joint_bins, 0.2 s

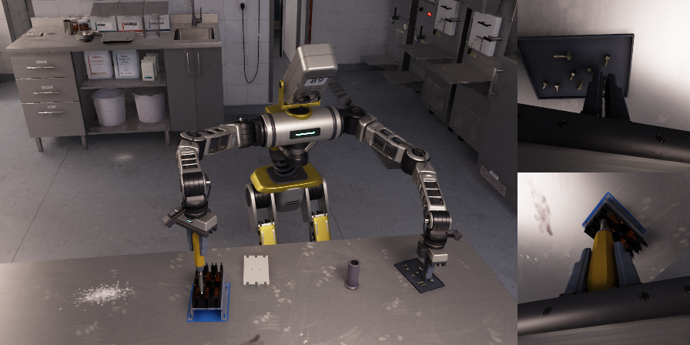R joints 112 49 -113 47 -76 96 47, 532 -474 1016, 0 0 -100, -78 -63 0, 28. L joints 78 26 -88 45 -95 80 99, 593 257 800, 0 0 -100, 98 -18 0, 6. Torso joints 367. Base. Camera 1615 -610 1864, -84 24 -49, 28 96 0

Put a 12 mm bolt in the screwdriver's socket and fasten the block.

126 129 128 128 128 126 128 0 128 128 128 128 128 128 128 18 128 128 128 128
